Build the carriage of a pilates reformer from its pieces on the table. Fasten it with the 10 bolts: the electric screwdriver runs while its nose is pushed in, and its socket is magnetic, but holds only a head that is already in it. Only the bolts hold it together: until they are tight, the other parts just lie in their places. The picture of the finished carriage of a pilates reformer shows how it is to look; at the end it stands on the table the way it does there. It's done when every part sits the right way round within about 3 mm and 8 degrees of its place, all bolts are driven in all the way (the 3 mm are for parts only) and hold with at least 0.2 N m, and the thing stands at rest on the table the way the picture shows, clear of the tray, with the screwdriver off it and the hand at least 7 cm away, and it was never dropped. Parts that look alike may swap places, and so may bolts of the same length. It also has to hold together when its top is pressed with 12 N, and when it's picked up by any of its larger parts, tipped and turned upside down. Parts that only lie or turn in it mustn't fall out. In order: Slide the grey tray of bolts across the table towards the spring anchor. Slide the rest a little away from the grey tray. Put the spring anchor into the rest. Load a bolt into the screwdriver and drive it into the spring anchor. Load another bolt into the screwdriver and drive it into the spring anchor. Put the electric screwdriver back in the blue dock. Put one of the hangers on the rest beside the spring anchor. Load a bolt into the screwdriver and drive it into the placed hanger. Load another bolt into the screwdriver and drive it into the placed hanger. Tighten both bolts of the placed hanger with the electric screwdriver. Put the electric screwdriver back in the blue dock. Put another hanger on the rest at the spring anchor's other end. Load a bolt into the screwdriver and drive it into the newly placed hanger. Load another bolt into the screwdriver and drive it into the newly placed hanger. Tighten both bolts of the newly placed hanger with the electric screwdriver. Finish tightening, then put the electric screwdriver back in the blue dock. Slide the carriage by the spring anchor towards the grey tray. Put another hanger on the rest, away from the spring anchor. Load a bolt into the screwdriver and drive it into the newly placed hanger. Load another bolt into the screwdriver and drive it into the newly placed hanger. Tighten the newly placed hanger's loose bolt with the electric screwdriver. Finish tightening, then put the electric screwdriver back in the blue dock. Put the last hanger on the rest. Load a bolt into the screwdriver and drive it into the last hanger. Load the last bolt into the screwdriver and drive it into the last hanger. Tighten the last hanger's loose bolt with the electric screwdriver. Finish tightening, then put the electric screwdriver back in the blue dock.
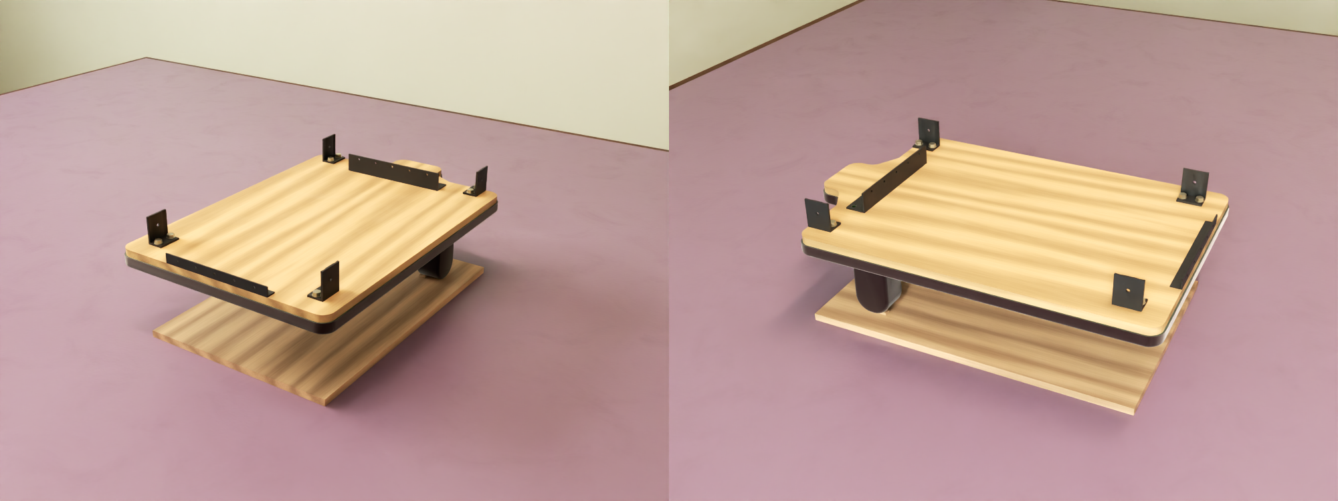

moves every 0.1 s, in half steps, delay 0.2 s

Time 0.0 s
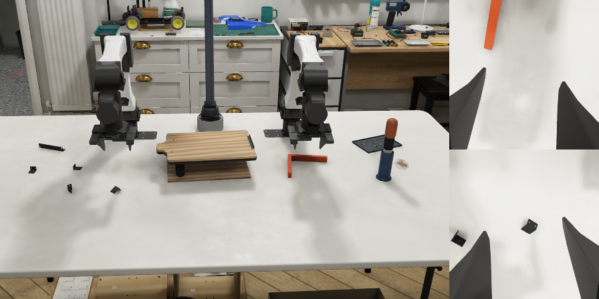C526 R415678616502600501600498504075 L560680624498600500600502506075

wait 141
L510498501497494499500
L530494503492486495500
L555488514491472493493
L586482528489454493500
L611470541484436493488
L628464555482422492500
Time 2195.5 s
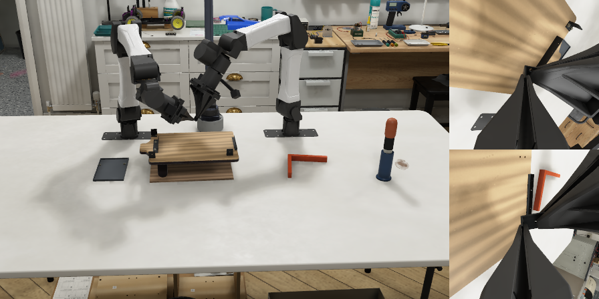C526 R472661643583554517547417530002 L473659646441576474438436454002

hold
hold
hold
hold
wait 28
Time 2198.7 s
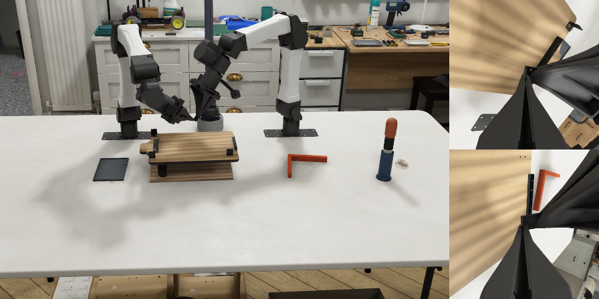C526 R472661642583554517547417530002 L473659646441576473438436454000

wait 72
R507496503504496495514
R507496503504496495507
L496518498
R503492501504498495500 L496510498499502498500
R496492493502500496500 L496498498500502500500
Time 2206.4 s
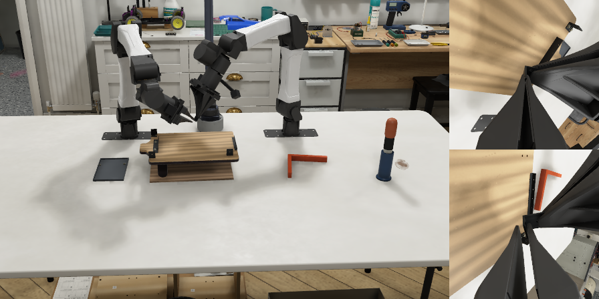C526 R472662642583554517547417531007 L473659646441576473438436454000

R488488488 L497494499499500503500
R479482489501500497500 L497494499
R462474487491500501500 L502500496504496500500
R442470488478500506500 L510510489510486497500
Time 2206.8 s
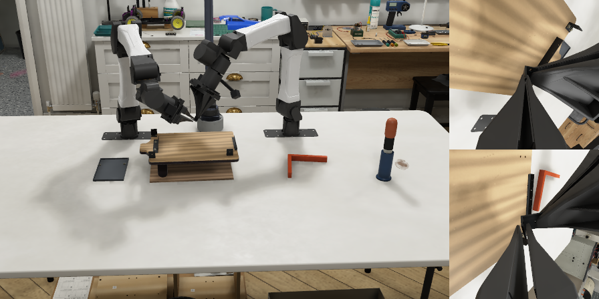C526 R471661642583554517547417530007 L473659646441576473438436454000

R426490488462494514500 L519522493519476493500
R410516489447488520500 L529534502529464490500
R399536486433482528500 L541546510541450487500
R390552486425476535503 L553552519550438482500
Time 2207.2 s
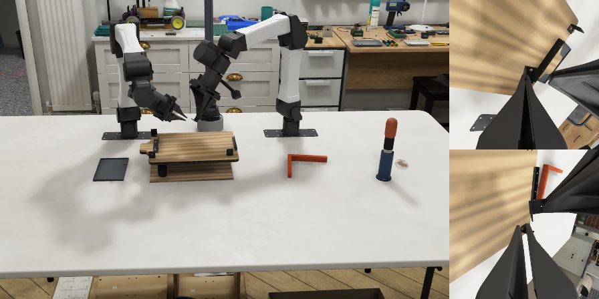C526 R465660639582556513549420535007 L473660646443577474440438450000

R381570484424470545503 L563554528555430479500
R376576478423466550497 L567552535557422478500
R368576469423462555500 L571548542555418475500
R360572464424458559500 L574542547554414473500
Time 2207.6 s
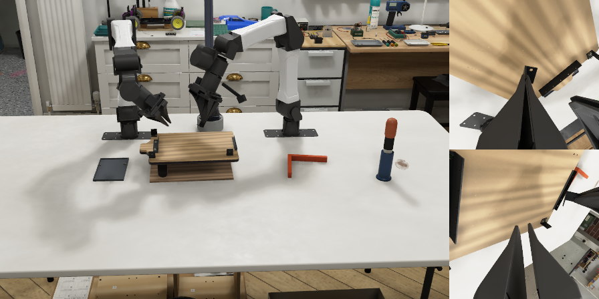C526 R451666638573568501554441560009 L478666649452585479451454426000

R356570465428454563500 L573534549550414470500
R351568468435450567500 L572528550547412470500
R347566474442446571500 L568524548542416468500
R343566479451442573497 L562522545536422467500
